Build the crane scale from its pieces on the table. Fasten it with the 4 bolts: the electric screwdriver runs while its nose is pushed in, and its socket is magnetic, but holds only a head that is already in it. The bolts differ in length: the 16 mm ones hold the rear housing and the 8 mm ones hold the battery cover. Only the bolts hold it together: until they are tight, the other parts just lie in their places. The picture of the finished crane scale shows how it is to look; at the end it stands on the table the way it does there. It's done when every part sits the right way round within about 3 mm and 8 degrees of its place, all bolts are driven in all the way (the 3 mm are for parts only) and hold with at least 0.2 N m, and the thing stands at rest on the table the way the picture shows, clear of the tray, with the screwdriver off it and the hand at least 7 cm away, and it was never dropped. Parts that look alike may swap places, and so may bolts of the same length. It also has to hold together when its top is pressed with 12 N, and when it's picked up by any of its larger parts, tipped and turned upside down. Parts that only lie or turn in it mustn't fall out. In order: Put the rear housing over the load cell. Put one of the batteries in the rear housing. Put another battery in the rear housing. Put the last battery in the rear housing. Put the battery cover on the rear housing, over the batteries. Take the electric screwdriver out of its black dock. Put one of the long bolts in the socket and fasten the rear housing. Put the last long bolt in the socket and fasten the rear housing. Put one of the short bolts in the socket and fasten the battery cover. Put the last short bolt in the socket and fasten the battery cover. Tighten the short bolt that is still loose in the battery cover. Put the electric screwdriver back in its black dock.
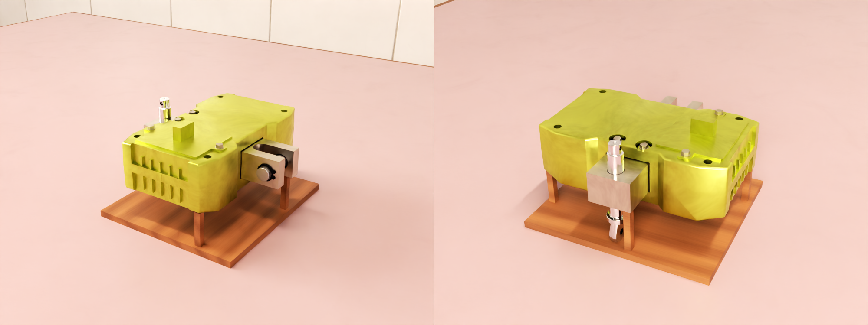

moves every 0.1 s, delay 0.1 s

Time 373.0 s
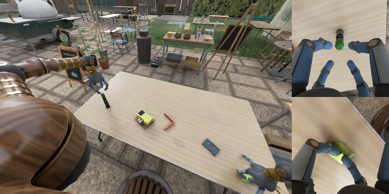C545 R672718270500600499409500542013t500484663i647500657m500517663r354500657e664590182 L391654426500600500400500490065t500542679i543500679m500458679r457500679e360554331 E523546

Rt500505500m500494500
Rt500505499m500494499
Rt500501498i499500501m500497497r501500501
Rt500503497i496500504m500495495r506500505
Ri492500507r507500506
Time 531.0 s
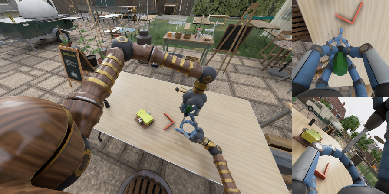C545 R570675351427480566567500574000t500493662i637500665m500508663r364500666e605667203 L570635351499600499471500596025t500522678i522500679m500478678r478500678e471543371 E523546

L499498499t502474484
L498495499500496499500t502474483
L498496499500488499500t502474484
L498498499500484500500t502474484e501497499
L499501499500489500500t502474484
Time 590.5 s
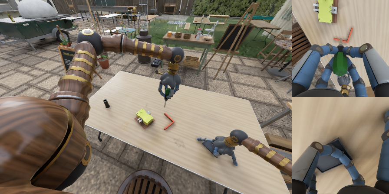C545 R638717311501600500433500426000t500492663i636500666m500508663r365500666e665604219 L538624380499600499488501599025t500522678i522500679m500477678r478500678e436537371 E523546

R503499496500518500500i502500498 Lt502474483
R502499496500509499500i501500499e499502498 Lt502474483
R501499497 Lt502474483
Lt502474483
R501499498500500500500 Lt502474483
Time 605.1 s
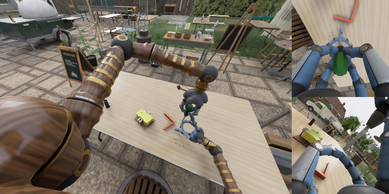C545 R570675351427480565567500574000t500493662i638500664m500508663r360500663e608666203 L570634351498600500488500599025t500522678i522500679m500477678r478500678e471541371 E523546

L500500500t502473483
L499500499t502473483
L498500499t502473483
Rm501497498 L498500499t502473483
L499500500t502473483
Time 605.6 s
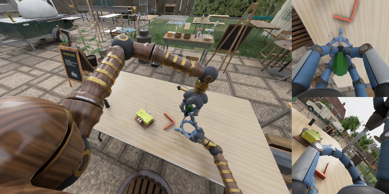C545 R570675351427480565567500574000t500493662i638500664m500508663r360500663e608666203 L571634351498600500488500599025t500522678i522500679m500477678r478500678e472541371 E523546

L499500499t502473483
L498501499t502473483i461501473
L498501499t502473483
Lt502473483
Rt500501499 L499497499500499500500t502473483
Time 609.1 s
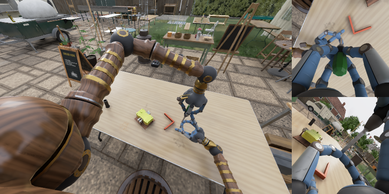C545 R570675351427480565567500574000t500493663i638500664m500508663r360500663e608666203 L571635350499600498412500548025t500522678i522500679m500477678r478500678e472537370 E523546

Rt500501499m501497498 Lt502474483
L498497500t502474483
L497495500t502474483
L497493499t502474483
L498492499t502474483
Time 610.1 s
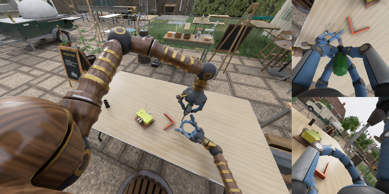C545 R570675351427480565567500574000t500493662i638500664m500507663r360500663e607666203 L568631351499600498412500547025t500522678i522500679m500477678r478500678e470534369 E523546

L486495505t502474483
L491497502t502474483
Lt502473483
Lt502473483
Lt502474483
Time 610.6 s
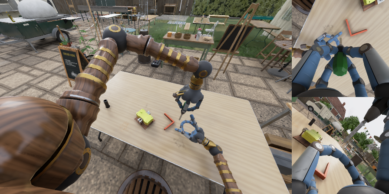C545 R570675351427480565567500574000t500493662i638500664m500507663r360500663e608666203 L565630353499600498412500547025t500522678i522500679m500477678r478500678e465533370 E523546

Lt502474483
Lt502474483
Lt502474483
Lt502474483
Lt502474483
Lt502474483
Lt502474483
Lt502474483
Lt502474483
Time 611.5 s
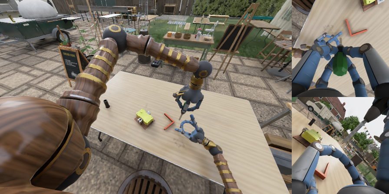C545 R570675351427480565567500574000t500493662i638500664m500507663r360500663e608666203 L565630353499600498412500547025t500522678i522500679m500477678r478500678e465533370 E523546

Lt502474483
Lt502474483
Lt502474483
Lt502474483
Lt502474483
Lt502474483
Lt502474483
Lt502474483
Lt502474483
Lt502474483
Lt502474483
Lt502474483
Lt502474483
Lt502474483
Lt502474483
Lt502474483
Lt502474483
Lt502474483
Lt502474483
Lt502474483
Lt502474483r539500472
Lt502474483
Lt502474483
Lt502474483
Lt502474483
Lt502474483
Lt502474483
Lt502474483
Lt502474483
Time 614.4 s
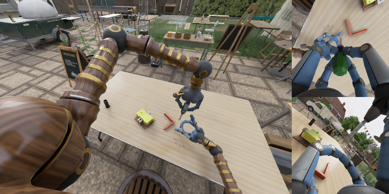C545 R570675351427480565567500574000t500493662i638500664m500507663r360500663e608666203 L565630353499600498412500547025t500522678i522500679m500477678r478500678e465533370 E523546

Lt502474483
Lt502474483
Lt502474483
Lt502474483
Lt502474483
Lt502474483
Lt502474483
Lt502474483
Lt502474483
Lt502474483
Lt502474483
Lt502474483
Lt502474483
Lt502474483
Lt502474483
Lt502474483
Lt502474483
Lt502474483
Lt502474483
Lt502474483
Lt502474483
Lt502474483
Lt502474483
Lt502474483
Lt502474483
Lt502474483
R502499498501501494500t500505497m500492494 L493499502500497500500t502474483
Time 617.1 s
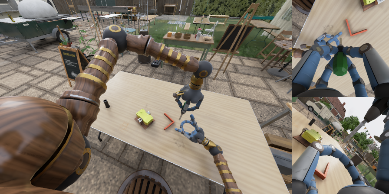C545 R570675351427480565567500574000t500493662i638500664m500507663r360500663e608666203 L565630353499600498412500547025t500522678i522500679m500477678r478500678e465533370 E523546

R507498496502502485500t500510492i500500499m500484486r502500501 L484502508500491500500t502474483
R513497494504501474500t500511490i497500502m500482484r505500504e535481490 L474505514500485500500t502474483e477497502
R518496492506500465500t500515486i495500503m500476477r506500505 L465508519501480500500t502474483
R522496491507498460500t500515486i497500502m500476476r504500503e555461492 L461510522501477500500t502474483e463507505
R523496491507496459500i499500501r504500503 L460511523500476500500t502474483e459518507
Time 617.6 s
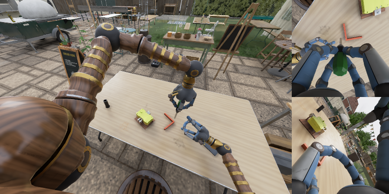C545 R576675349425502566563471572000t500495661i632500669m500505662r365500667e621658198 L555632359499600499404500528025t500522678i522500679m500477678r478500678e456531370 E523546

R522497492506492460500t500513489i499500501m500480481r506500504 L460512523500476500500t502474483
R520497493505489461500t500515487m500477478r504500503 L460512523500476500500t502474483e464505500
R521496493505486461500t500515486i500500499m500476476 L459511524500476500500t502474483
R521496491504483461500i501500499e549436525 L457511525500476500500t502474483e465500495
R521496491502480462500t500514487i502500498m500477478r499500499 L456511525501475500500t502474483
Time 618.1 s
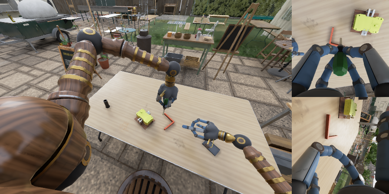C545 R589676345435549557511431572000t500495661i627500672m500505661r371500671e650630201 L534640372500600499402500482025t500522678i522500679m500477678r478500678e434536371 E523546

R521495491500477463500t500508493i508500495m500486487r495500496 L457510525501475500500t502474483e467500493
R521496492498475465500t500499499i514500490m500499497r485500489 L457510525500475500500t502474483
R520496492496473466500t500493501i516500488m500507501e522436550 L458510525500475500500t502474483e471502493
R519497493494470468500t500493502r487500490 L460510524500475500500t502474483
R520497492491469471500r495500496 L461510524500476500500t502474483e477503493
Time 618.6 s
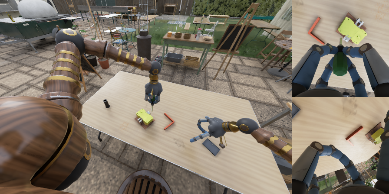C545 R602675340462586534436449557000t500492661i640500663m500507661r364500666e668595220 L511646386501600499421500438025t500522678i522500679m500477678r478500678e415535367 E523546

R520500492489470474500m500503501r495500496 L465511522501478500500t502474483
R521506492489472478500i503500497e496461551 L473509516501483500500t502474483
R523514491489477483500r495500496 L482508509500490500500t502474483e492505498
R525522489491483488500i503500497r496500496 L491508503500495500500t502474483
R526529489494489493500 L498507500t502474483
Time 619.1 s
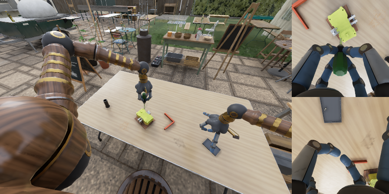C545 R615677335494600506402493516006t500487663i643500660m500513663r357500660e669571244 L495652396502600499448500415025t500522678i522500679m500477678r478500678e405537363 E523546

R525537488496495496500i504500496 L500505498t502474483
R525540489 L500501498t502474483
R525541490e499523494 Lt502474483
R522537491 L499499499t502474483
R517527493i503500497 Lt502474483i462500474
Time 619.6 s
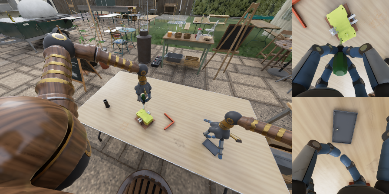C545 R629698330500600499400500506006t500487663i643500660m500513663r354500658e668579245 L494655396501600500449500414025t500522678i522500679m500477678r478500678e405539363 E523546

R511517495 Lt502474483
R505507498 Lt502474483
Lt502474483
Ri505500496 Lt502474483
R499499499 L500499499t502474483
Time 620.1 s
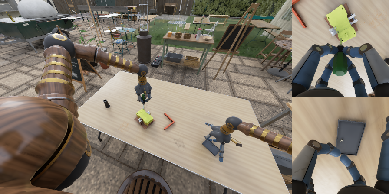C545 R635707328500600499400500506006t500487663i642500661m500513663r354500658e668585243 L494656396501600500449500414025t500522678i522500679m500477678r478500678e405539363 E523546

Ri503500497 Lt502474483
Lt502474483
L499498499t502474483
Lt502474483
Lt502474483
Lt502474483
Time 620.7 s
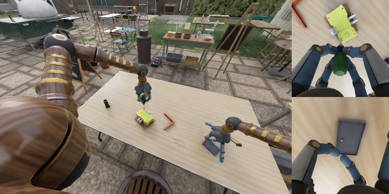C545 R635707328501600499400501506006t500487663i646500657m500513663r354500658e668585243 L494656396501600500449500414025t500522678i522500679m500477678r478500678e405539363 E523546

Lt502474483r539499472
Lt502474483
Lt502474483
Lt502474484
Lt502474484
Lt502474483
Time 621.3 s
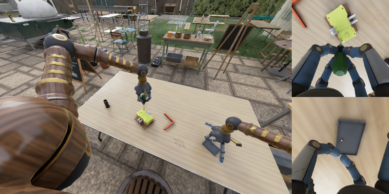C545 R635707328501600499400501506006t500487663i646500657m500513663r354500658e668585243 L494656396501600500449500414025t500522678i522500679m500477678r478500678e405539363 E523546

Lt502474483
Lt502474483
Lt502474483
Lt502474483
Lt502474483
Lt502474483
Lt502474483
Lt502474483
Lt502474483
L500499499t502474483
L500501499t502474483
L500502500t502474483
L499502500t502474483
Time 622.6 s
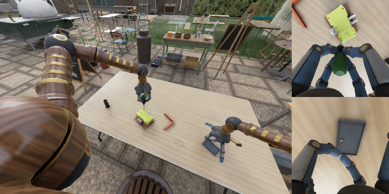C545 R635707328501600499400501506006t500487663i646500657m500513663r354500658e668585243 L494656396501600500449500414025t500522678i522500679m500477678r478500678e405540364 E523546

L499502500t502474483
L499502499t502474483
Lt502474483
Lt502474483
Lt502474483
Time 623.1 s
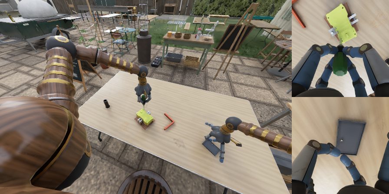C545 R635707328501600499400501506006t500487663i646500657m500513663r354500658e668585243 L494658396501600500449500414025t500522678i522500679m500477678r478500678e405541364 E523546

Lt502474483m499538472
Lt502474483
Lt502474484r539500472
Lt502474484
Lt502474483
Lt502474483
Lt502474483
Lt502474483
Lt502474483
Lt502474483
Lt502474483
Lt502474483
Lt502474483
Lt502474483
Lt502474483
Lt502474483
Lt502474483
Lt502474483m499538473
Lt502474483
Lt502474483
Lt502474483
Lt502474483
Lt502474483
Lt502474483
Lt502474483
Lt502474483i462501474
Lt502474483
Lt502474483r539499472
Lt502474483
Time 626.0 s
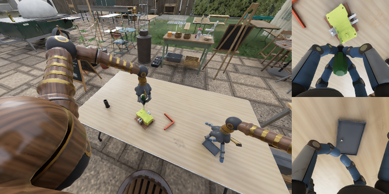C545 R635707328501600499400501506006t500487663i646500657m500513663r354500658e668585243 L494658396501600500449500414025t500522678i522500679m500477678r478500678e405541364 E523546

Lt502474483
Lt502474483
Lt502474483
Lt502474483
Lt502474483
Lt502474483
Lt502474483
Lt502474483
Lt502474483m500538473
Lt502474483
Lt502474483
Lt502474483
Lt502474483
L500499498t502474483
L500500498t502474483i462500474
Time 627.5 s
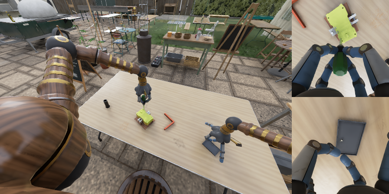C545 R635707328501600499400501506006t500487663i646500657m500513663r354500658e668585243 L494658396501600500449500414025t500522678i522500679m500477678r478500678e405541364 E523546

L499500499t502474483
Lt502474483m499538473
L499499499t502474483
Lt502474483r539500471
Lt502474483
Lt502474483
Lt502474483
Lt502474483
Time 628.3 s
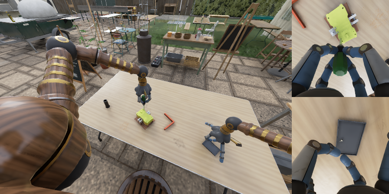C545 R635707328501600499400501506006t500487663i646500657m500513663r354500658e668585243 L494659396501600500449500414025t500522678i522500679m500477678r478500678e405541364 E523546

Lt502474483
Lt502474483
Lt502474483
Lt502474483
Lt502474483
Lt502474483
Lt502474483
Lt502474483
Lt502474483
Lt502474483
Lt502474483
Lt502474483
Lt502474483
Lt502474483
Lt502474483
Lt502474483
Lt502474483
Lt502474483
Lt502474483
Lt502474483
L499500499t502474483
L500501499t502474483
L500502499t502474483
L499504499t502474483r539500472
Lt502474483
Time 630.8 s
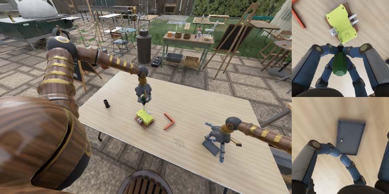C545 R635707328501600499400501506006t500487663i646500657m500513663r354500658e668585243 L494659396501600500449500414025t500522678i522500679m500477678r478500678e405542364 E523546

Lt502474483
L499502500t502474483
Lt502474483
Lt502474484
L499502499t502474484
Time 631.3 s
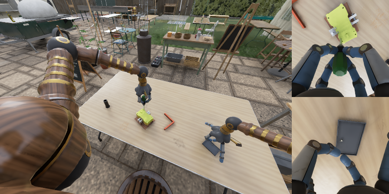C545 R635707328501600499400501506006t500487663i646500657m500513663r354500658e668585243 L494659397501600500449500414025t500522678i522500679m500477678r478500678e405542365 E523546

Lt502474484
Lt502474483
L499502499t502474483
Lt502474483
L499501499t502474483
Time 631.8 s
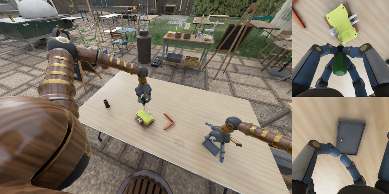C545 R635707328501600499400501506006t500487663i646500657m500513663r354500658e668585243 L495660397501600500449500414025t500522678i522500679m500477678r478500678e405542365 E523546

L499500499t502474483
L499499499t502474483
L499498499t502474483
Lt502474483
Lt502474483
Lt502474483
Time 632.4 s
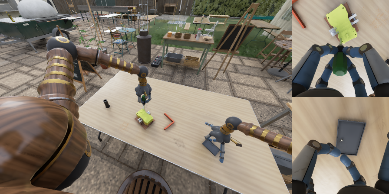C545 R635707328501600499400501506006t500487663i646500657m500513663r354500658e668585243 L494659396501600499449500414025t500522678i522500679m500477678r478500678e405542364 E523546

Lt503474483
Lt503474483
Lt503474483
Lt503474483
Lt503474483
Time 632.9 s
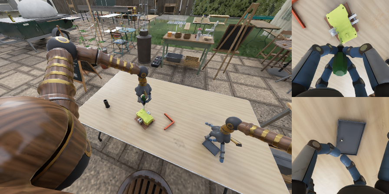C545 R635707328501600499400501506006t500487663i646500657m500513663r354500658e668585243 L494659396501600500449500414025t500522678i522500679m500477678r478500678e405542364 E523546

Lt503474483
Lt503474483
Lt503474483
Lt503474483
Lt503474483m498539472
Lt503474483
Lt503474483
Lt503474483
Lt503474483
Lt503474483
Lt503474483r539499472
Lt503474483
Lt502474483m499539472
Lt502474483
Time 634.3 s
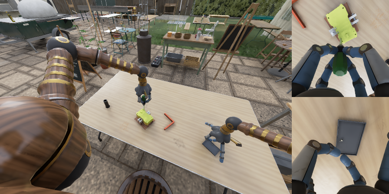C545 R635707328501600499400501506006t500487663i646500657m500513663r354500658e668585243 L494659396501600500449500414025t500522678i522500679m500477678r478500678e405542364 E523546

Lt502474483
Lt502474483
Lt502474483
Lt502474483
Lt502474483
Lt502474483
Lt502474483
Lt502474483
Lt502474483
Lt502474483
Lt502474483
Lt502474483
Lt502474483
Lt502474483
Lt502474483
Lt502474483
Lt502474483
Lt502474483
Lt502474483
Lt502474483
Lt502474483
Lt502474483
Lt502474483
Lt502474483
Lt502474483
Lt502474483
Lt502474483i461500473
Lt502474483
Lt502474483
Lt502474483
Lt502474483
Lt502474483
Lt502474483
Lt502474483
Lt502474483
Lt502474483
Lt502474483
Lt502474483
Lt502474483
Lt502474483
Lt502474483
Lt502474483
Lt502474483
Lt502474483
Lt502474483
Lt502474483
Lt502474483
Lt502474484
Lt502474484
Lt502474483
Lt502474483m500539472
Lt502474483
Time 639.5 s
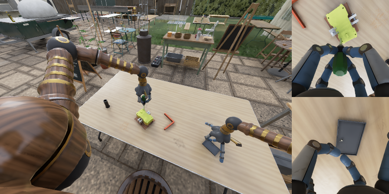C545 R635707328501600499400501506006t500487663i646500657m500513663r354500658e668585243 L494659396501600499449500414025t500522678i522500679m500477678r478500678e405542364 E523546

Lt502474483
Lt502474483m499539472
Lt502474484
Lt502474483
Lt502474483
Lt502474483
Lt502474484
Lt502474484
Lt502474483
Lt502474483
Lt502474483
Lt502474484
Lt502474484
Lt502474484
Lt502474483
Lt502474483
Lt502474483
Lt503474484
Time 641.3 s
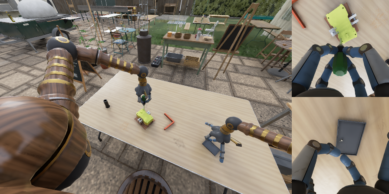C545 R635707328501600499400501506006t500487663i646500657m500513663r354500658e668585243 L494659396501600499449500414025t500522678i522500679m500477678r478500678e405542364 E523546

Lt503474484
Lt503474484
Lt503474483
Lt503474483
Lt503474484
Lt503474484
Lt503474484
Lt503474483
Lt503474483
Lt503474484
Lt503474484
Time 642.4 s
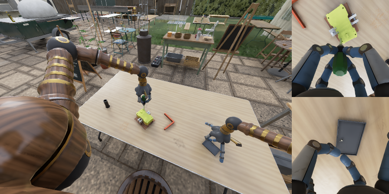C545 R635707328501600499400501506006t500487663i646500657m500513663r354500658e668585243 L494659396501600499449500414025t500522678i522500679m500477678r478500678e405542364 E523546

Lt503474484
Lt503474483
Lt503474483
Lt503474484
Lt503474484r538500473
Lt503474484
Lt503474483
Lt503474483
Lt503474484
Lt503474484
Lt503474484
Lt503474483
Lt503474483
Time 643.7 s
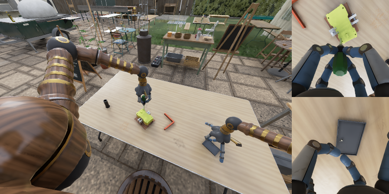C545 R635707328501600499400501506006t500487663i646500657m500513663r354500658e668585243 L494659396501600499449500414025t500522678i522500679m500477678r478500678e405542364 E523546

Lt503474484
Lt503474484
Lt503474484
Lt503474483
Lt503474483
Lt503474483
Lt503474484
Lt503474484
Lt503474483
Lt503474483
Lt503474483
Lt503474483r538499473
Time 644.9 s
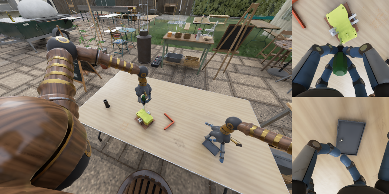C545 R635707328501600499400501506006t500487663i646500657m500513663r354500658e668585243 L494659396501600499449500414025t500522678i522500679m500477678r478500678e405542364 E523546

Lt503474483
Lt503474484
Lt503474484
Lt503474483
Lt503474483
Lt503474483
Lt503474483
Lt503474484
Lt503474484
Lt503474483
Lt503474483
Lt503474483
Lt503474483
Lt503474483
Lt503474483
Lt503474483
Lt503474483
Lt503474483
Lt503474483
Lt503474483
Lt503474483
Lt503474483
Lt503474483
Lt503474483
Lt503474483
Lt503474483
Lt503474483
Lt503474483
Lt503474483
Lt503474484
Lt503474484
Lt503474483
Lt503474483
Lt503474483
Lt503474483
Lt503474484
Lt503474484
Lt503474483
Lt503474483
Lt503474483
Lt503474483
Lt503474483
Lt503474483
Lt503474483
Lt503474483
Lt503474483
Lt503474483
Lt503474483
Lt503474483
Lt503474483
Lt503474483
Lt503474483
Lt503474483
Lt503474483
Lt503474483
Lt503474483
Lt503474483
Lt503474483
Lt503474483
Lt503474483
Lt503474483
Lt503474483
Lt503474483
Lt503474483
Lt503474483
Lt503474483
Lt503474483
Lt503474483
Lt503474483
Lt503474483
Lt503474483
Lt503474483
Lt503474483
R501504497500499497500 L500496499t503474483
R503510494500499494500 L499493499t503474483e503496500
R504513493500499492500e497502511 L499490499t503474483
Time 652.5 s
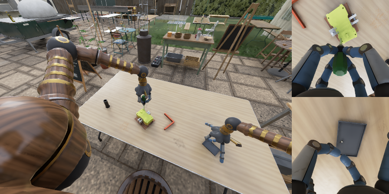C545 R635708327504600499400504505006t500487663i646500657m500513663r354500657e668585243 L495659396501600499449500414025t500522678i522500679m500477678r478500678e405542364 E523546

R505514493500499491500 L499490499t503474483
R504512495500499493500 L500491499t503474483
R501510496 L501491498500501500500t503474483
R500506498 L505490497500509500500t503474483
R500505499500500499500 L510489495500518500500t503474483
